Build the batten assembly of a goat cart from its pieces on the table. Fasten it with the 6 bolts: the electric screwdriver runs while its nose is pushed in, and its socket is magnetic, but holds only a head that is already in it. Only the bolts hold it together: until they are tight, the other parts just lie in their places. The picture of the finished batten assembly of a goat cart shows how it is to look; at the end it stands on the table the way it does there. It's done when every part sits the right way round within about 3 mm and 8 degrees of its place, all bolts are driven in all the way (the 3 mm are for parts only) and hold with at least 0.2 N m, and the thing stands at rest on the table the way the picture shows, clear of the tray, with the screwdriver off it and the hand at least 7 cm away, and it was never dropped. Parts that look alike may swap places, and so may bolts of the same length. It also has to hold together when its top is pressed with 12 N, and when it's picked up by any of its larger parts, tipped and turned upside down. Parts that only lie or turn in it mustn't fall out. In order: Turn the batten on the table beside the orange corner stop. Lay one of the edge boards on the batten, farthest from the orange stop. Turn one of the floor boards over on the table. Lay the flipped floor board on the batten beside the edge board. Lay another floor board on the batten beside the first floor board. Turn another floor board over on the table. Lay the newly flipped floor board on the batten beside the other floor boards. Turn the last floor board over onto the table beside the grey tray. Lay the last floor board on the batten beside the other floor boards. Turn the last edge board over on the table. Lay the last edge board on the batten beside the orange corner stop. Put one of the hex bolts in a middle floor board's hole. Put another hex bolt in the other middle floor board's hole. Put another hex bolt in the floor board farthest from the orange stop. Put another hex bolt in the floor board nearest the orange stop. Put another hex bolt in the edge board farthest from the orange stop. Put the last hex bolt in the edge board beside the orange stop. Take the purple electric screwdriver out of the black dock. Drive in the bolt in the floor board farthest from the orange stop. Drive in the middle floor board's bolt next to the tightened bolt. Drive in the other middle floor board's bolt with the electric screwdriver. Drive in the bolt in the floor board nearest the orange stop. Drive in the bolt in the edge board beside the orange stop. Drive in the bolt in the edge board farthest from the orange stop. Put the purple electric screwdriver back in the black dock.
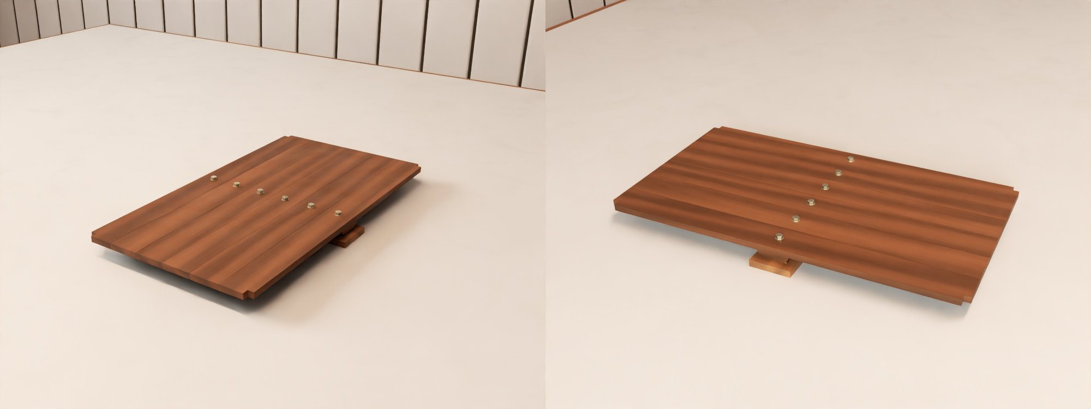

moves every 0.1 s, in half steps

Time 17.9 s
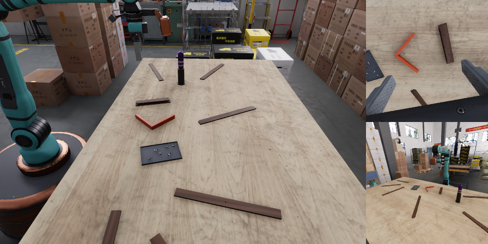C535 R454577477500600500487500599110

R498498500
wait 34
E493502
E471509
E438518
E405528
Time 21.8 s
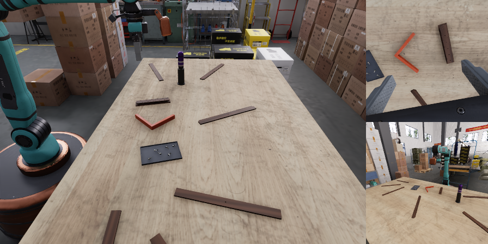C535 R454577477500600500487500599110

E384534
E382535
E401529
E435519
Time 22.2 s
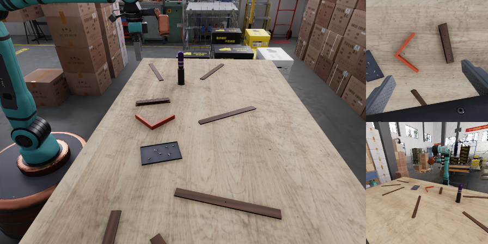C535 R454577477500600500487500599110

hold
hold
hold
hold
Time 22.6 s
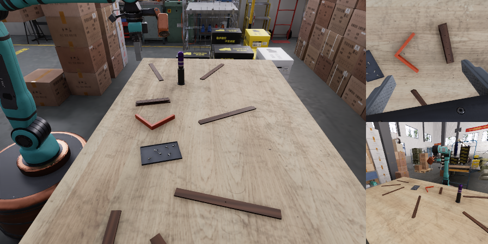C535 R454577477500600500487500599110

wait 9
E510498
E531494
E562489
E596483
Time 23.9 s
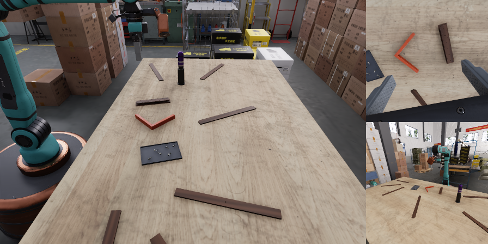C535 R454577477500600500487500599110

E626477
E649473
E663470
E666470
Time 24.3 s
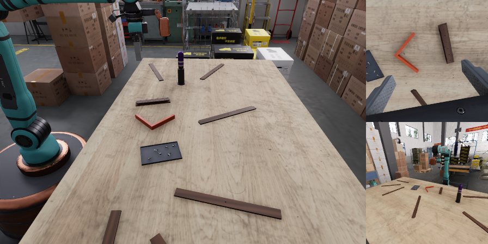C535 R454577477500600500487500599110

E658471
E640475
E613480
E579486
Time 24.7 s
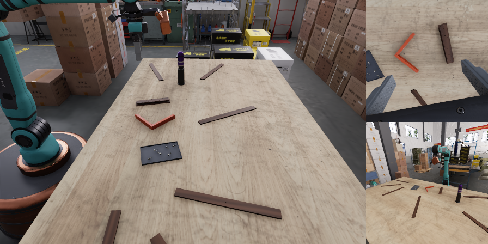C535 R454577477500600500487500599110

hold
hold
hold
hold
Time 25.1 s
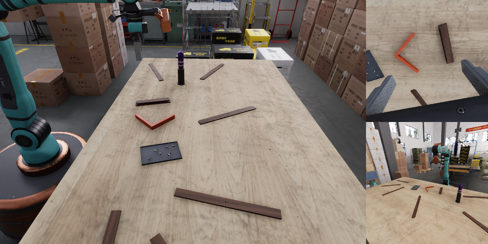C535 R454577477500600500487500599110

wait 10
E497500
E479498
E449496
E414493
